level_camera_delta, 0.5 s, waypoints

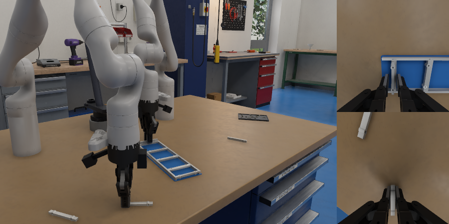R -102 382 610, 0 100 0, -5 0 100, 9. L -74 370 1008, -1 100 0, 47 0 -88, 18. Camera 408, 0 26 96, 100 -1 0

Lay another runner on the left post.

R500491500500500500491 L500491500499500501506
